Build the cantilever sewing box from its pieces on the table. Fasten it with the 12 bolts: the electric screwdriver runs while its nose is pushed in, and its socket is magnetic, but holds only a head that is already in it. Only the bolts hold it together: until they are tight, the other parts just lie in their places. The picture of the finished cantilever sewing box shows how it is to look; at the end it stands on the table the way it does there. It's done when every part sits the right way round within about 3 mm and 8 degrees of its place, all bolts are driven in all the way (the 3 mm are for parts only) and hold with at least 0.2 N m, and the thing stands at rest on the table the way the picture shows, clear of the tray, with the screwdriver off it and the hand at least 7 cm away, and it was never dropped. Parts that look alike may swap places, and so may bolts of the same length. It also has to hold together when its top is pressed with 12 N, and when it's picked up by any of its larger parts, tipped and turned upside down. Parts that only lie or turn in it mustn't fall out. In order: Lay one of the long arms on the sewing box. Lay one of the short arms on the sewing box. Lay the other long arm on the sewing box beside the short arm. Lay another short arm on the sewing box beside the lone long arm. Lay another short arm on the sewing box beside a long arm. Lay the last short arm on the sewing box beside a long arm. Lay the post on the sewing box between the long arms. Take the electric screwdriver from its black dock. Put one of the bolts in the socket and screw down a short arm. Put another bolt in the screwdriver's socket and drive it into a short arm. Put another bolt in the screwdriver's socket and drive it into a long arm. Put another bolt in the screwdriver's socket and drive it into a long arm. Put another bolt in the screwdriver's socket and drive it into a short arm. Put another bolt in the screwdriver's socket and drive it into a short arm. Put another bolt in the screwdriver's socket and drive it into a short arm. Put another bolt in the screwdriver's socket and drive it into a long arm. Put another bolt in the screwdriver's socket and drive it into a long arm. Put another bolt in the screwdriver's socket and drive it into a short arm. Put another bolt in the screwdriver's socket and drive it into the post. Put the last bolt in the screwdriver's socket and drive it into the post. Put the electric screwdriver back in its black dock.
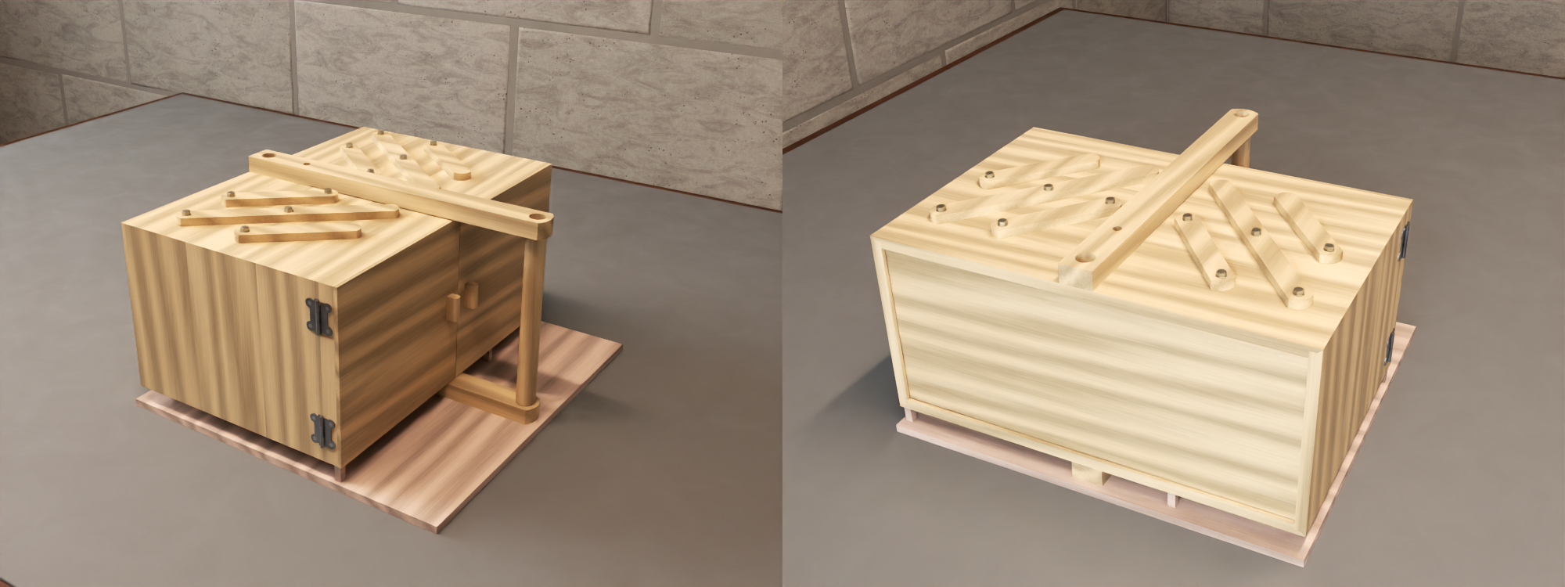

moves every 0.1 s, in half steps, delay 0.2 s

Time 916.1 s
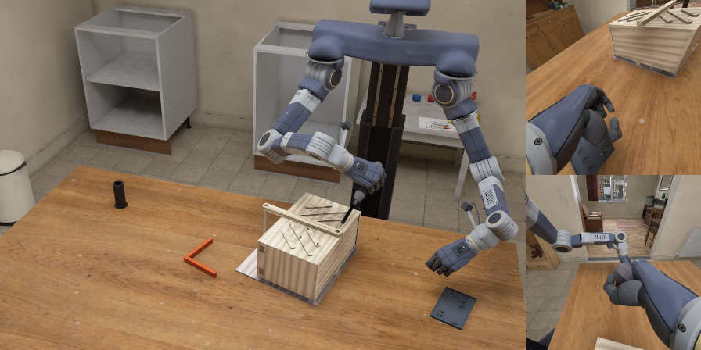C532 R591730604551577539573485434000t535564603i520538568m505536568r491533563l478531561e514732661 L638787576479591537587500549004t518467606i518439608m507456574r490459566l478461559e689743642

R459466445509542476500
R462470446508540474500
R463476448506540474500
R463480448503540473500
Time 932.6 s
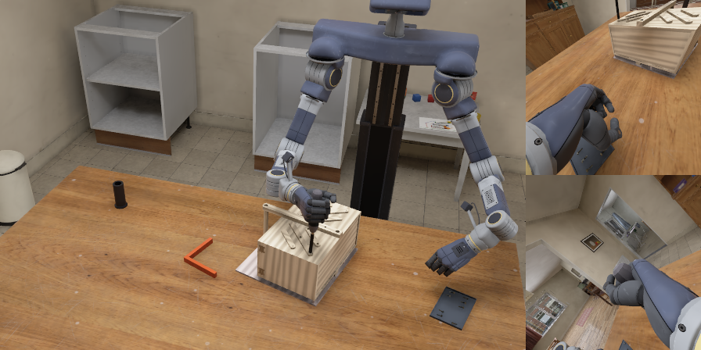C532 R557721561596496472472487405000t535564603i520538568m506536568r491533563l478531561e528746674 L638787576479591537587500549004t518467606i518439608m507456574r490459566l478461559e689742642

R501508502m499507492
hold
R501508502
Rr498510490
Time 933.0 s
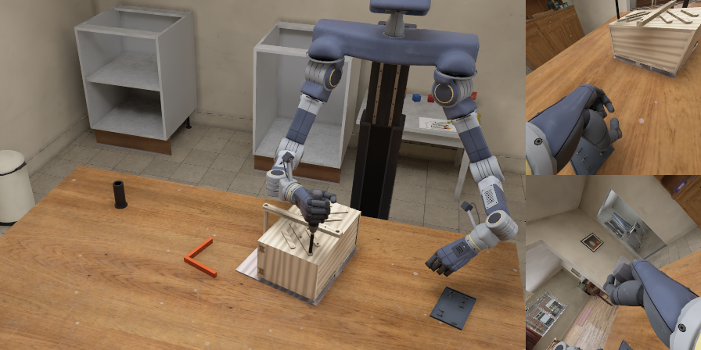C532 R557721561596496472472487405000t535564603i520538568m505536568r491533563l478531561e528747674 L638787576479591537587500549004t518467606i518439608m507456574r490459566l478461559e689742642

R501508502
hold
hold
hold
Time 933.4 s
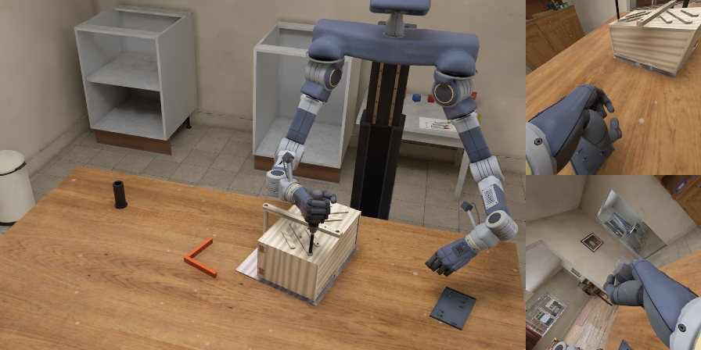C532 R557721561596496472472487405000t535564603i520538568m505536568r490533563l478531561e528747674 L638787576479591537587500549004t518467606i518439608m507456574r490459566l478461559e689742642

Rl500511486
hold
Rm500508492
hold
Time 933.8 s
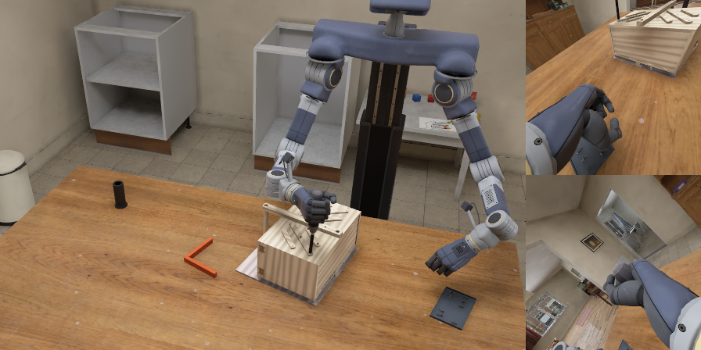C532 R557721561596496472472487405000t535564603i520538568m505536568r490533563l478531561e528747674 L638787576479591537587500549004t518467606i518439608m507456574r490459566l478461559e689742642

Rr499510490
hold
hold
hold
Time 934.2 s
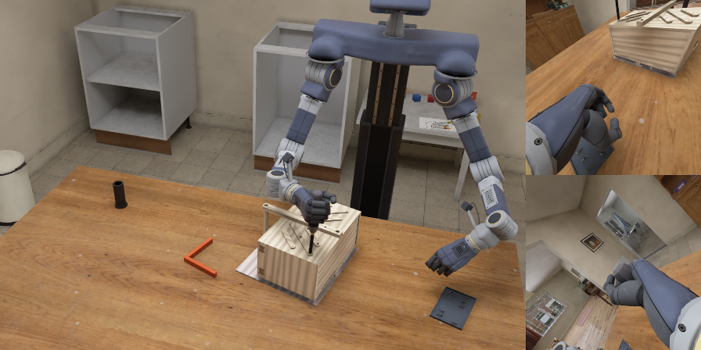C532 R557721561596496472472487405000t535564603i520538568m505536568r490533563l478531561e528747674 L638787576479591537587500549004t518467606i518439608m507456574r490459566l478461559e689742642

R501506502500500496500
hold
hold
hold
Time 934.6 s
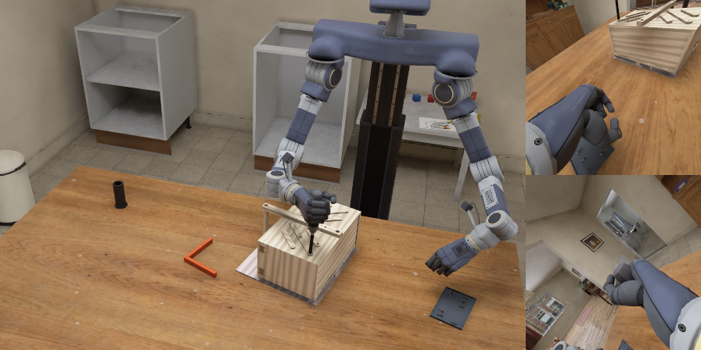C532 R557721561596496473473487405000t535564603i520538568m505536567r491533563l478531560e528746674 L638787576479591537587500549004t518467606i518439608m507456574r490459566l478461559e689742642

hold
Rm500508492
hold
hold
hold
Rr499511491
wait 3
Rl499510487
hold
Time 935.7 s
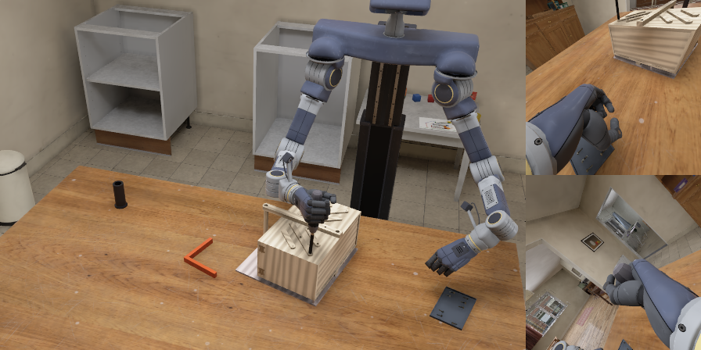C532 R557721561596496473473487405000t535564603i520538568m506536568r491533563l478531561e528747674 L638787576479591537587500549004t518467606i518439608m507456574r490459566l478461559e689742642

hold
hold
Rr499510490
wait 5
Rr498510490
hold
Rl499510486
hold
hold
hold
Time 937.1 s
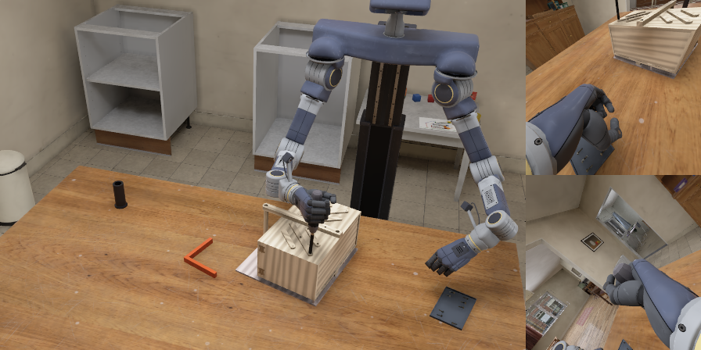C532 R557721561596496473473487405000t535564603i520538568m506536568r490533563l478531561e528747674 L638787576479591537587500549004t518467606i518439608m507456574r490459566l478461559e689742642

hold
hold
hold
Rr499510490
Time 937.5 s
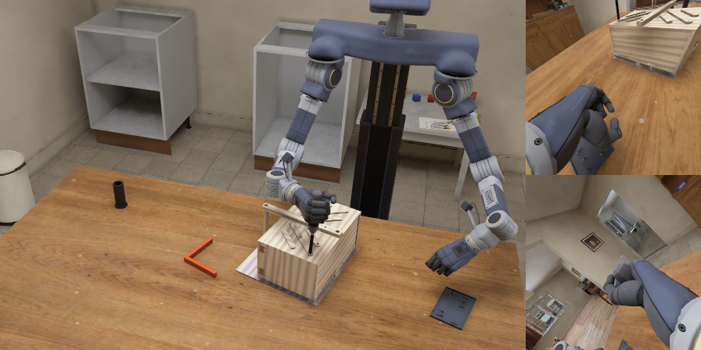C532 R557721561596496473473487405000t535564603i520538568m506536568r490533563l478531561e528747674 L638787576479591537587500549004t518467606i518439608m507456574r490459566l478461559e689742642

hold
Ri500507491
hold
hold
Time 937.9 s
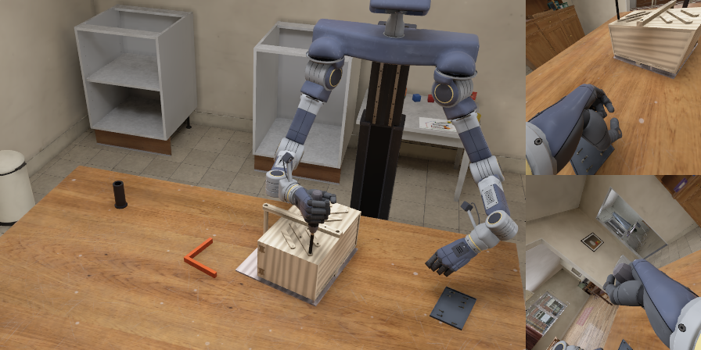C532 R557721561596496473473487405000t535564603i520538568m506536568r491533563l478531561e528746674 L638787576479591537587500549004t518467606i518439608m507456574r490459566l478461559e689742642

hold
Rl500511486
hold
hold
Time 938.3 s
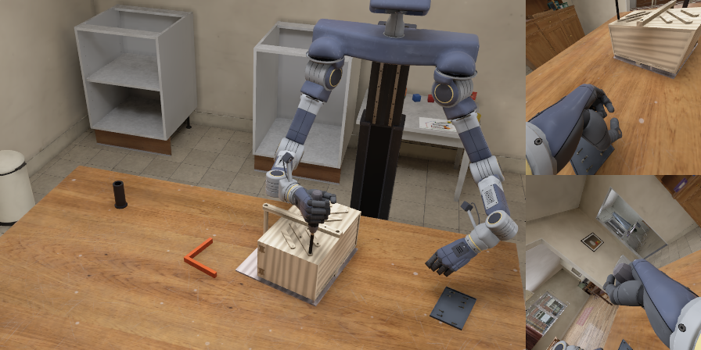C532 R557721561596496473473487405000t535564603i520538568m506536568r491533563l478531561e528746674 L638787576479591537587500549004t518467606i518439608m507456574r490459566l478461559e689742642

hold
hold
hold
Ri501507492
hold
hold
Rl499510486
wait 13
Rm500508493
hold
hold
hold
hold
hold
hold
Rm499507492
hold
hold
R499504503
R499500503
R497496502
R497492502i501507491
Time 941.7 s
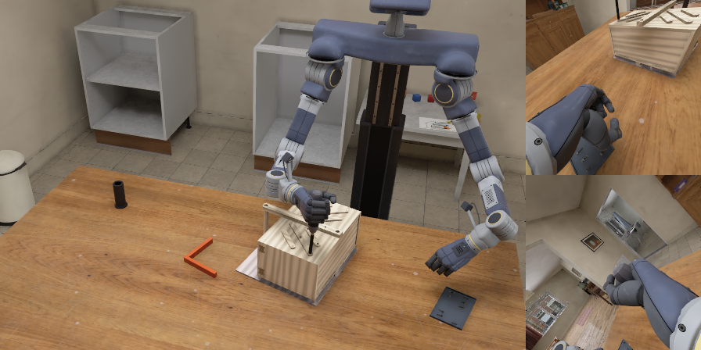C532 R557721561596496473473487405000t535564603i520538568m505536568r491533563l478531561e528746674 L638787576479591537587500549004t518467606i518439608m507456574r490459566l478461559e689742642

R497488502m500507492
R498480504e490496499
R499470505
R502470508499498503500
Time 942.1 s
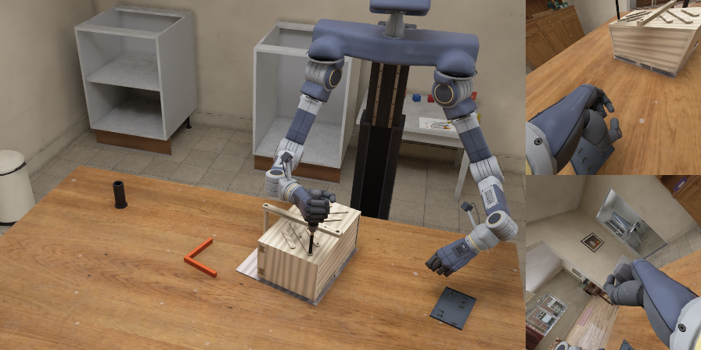C532 R556719560596495473472488405000t535564603i520538568m505536568r491533563l478531561e527746674 L638787576479591537587500549004t518467606i518439608m507456574r490459566l478461559e689743642

R504468511500494507500
R508468518503488512500
R511476526505482520500r500510490
R513484539504474528500l500511486
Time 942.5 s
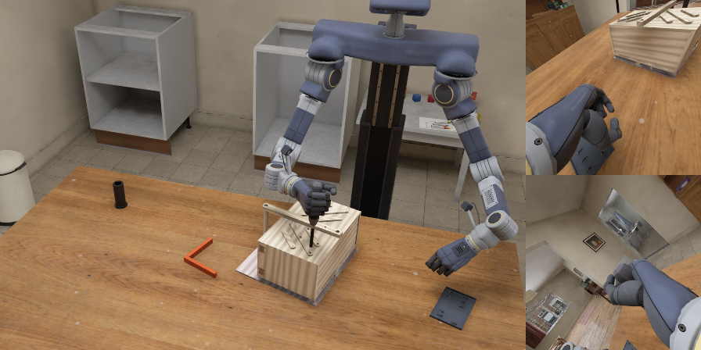C532 R557714562597496475475487404000t535564603i520538568m505536568r491533563l478531561e525745673 L638787576479591537587500549004t518467606i518439608m507456574r490459566l478461559e689743642

R518496547503470533500m501508492
R523506551502466536500
R524514553501464537500i501507492e463466484
R525520555499462538500r499510490
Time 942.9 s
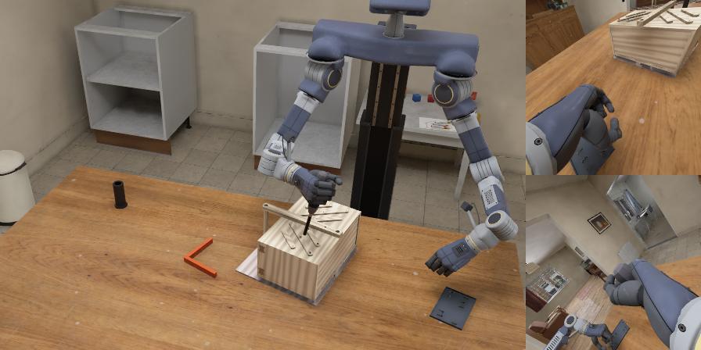C532 R561712570599515493495488401000t535564603i520538567m506536568r491533563l478531561e518740671 L638787576479591537587500549004t518467606i518439608m507456574r490459566l478461559e689743642

R525524555496462537500
R527528554492462535500m499508492r498510490
R528530556491460533500
R529530557489460532500l499510486
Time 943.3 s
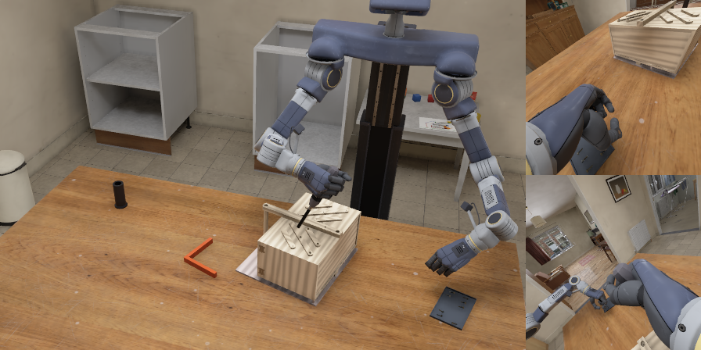C532 R567719584587544522529490405000t535564603i520538568m506536568r491533563l478531561e511733668 L638787576479591537587500549004t518467606i518439608m507456574r490459566l478461559e689743642

R530532559486460531500e490484487
R531534561484458528500
R531538561483458526500
R532540563481458523500
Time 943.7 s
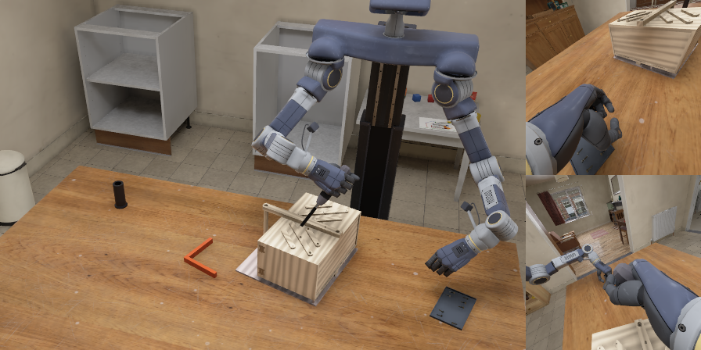C532 R572726596568562539555492417000t535564603i520538568m505536568r491533563l478531561e510731666 L638787576479591537587500549004t518467606i518439608m507456574r490459566l478461559e689743642

R530542564482456520500e502500499
R530544564481456518500
R530544564479456515500
R531548565479456512500
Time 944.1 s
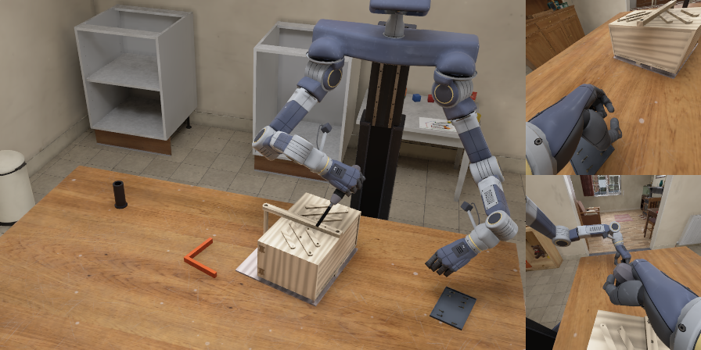C532 R578738612538579548583494444000t535564603i520538568m505536568r491533563l478531561e511732666 L638787576479591537587500549004t518467606i518439608m507456574r490459566l478461559e689743642

R532550567480454509500e511514507
R530552568479452508500
R528554567481452507500
R528556565483454503500
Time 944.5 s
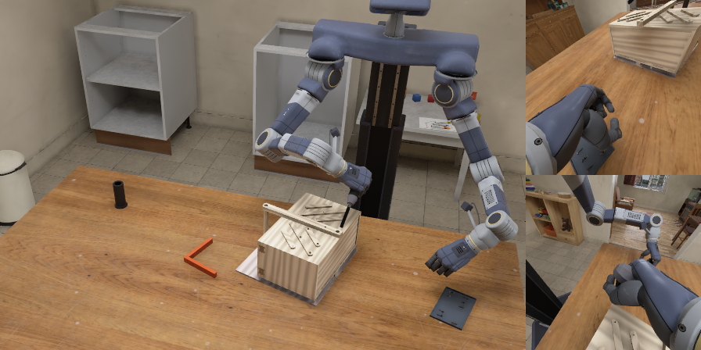C532 R584750627515589544597495478000t535564603i520538568m505536568r491533563l478531561e514735668 L638787576479591537587500549004t518467606i518439608m507456574r490459566l478461559e689743642

R527560563486454499500e513516511
R526564561488452500500
R524566558488452500500
R520570551490454499500
